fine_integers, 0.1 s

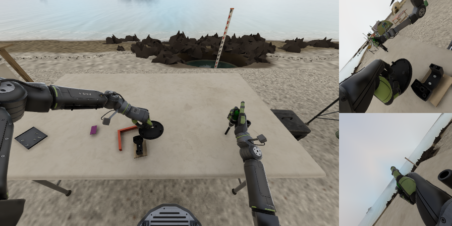R 547 -287 169, 69 70 18, 68 -71 18, 0, tips 66 95 80, 22 45 81, 5 36 71, -11 33 68, -29 47 75. L 493 122 86, 4 -20 -98, 14 97 -20, 0, tips 18 -36 106, 19 -54 108, 7 -45 63, -10 -43 56, -22 -42 51. Base. Head 0 45. Camera 104 0 590, 71 0 -71, 0 -100 0
54689,-28709,16863,-15486,-8305,-20147,0,6575,9474,7985,2162,4459,8093,499,3552,7087,-1098,3280,6793,-2894,4695,7539,49333,12220,8636,2164,30671,-3138,0,1800,-3555,10617,1917,-5432,10798,656,-4470,6280,-977,-4262,5551,-2186,-4175,5063,0,0,0,6,7860

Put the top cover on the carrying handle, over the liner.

54687,-28623,16836,-15525,-8330,-20116,0,6397,9552,8013,2165,4460,7918,480,3644,6925,-1120,3378,6652,-2895,4763,7551,48884,12686,8729,2135,30919,-3325,0,1863,-4060,10397,1999,-4897,10536,656,-4451,6257,-1004,-4196,5611,-2149,-4175,5059,8,-15,-2,8,7861
